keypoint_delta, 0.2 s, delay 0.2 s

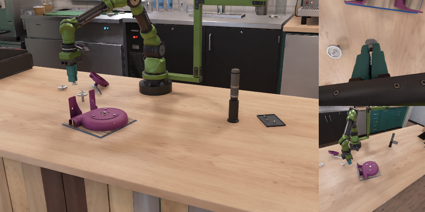R -386 458 1563, -1 100 0, -34 -1 -94, 8. Camera 614, -1 36 93, 100 2 0

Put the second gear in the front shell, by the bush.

R515481483492501498508501504
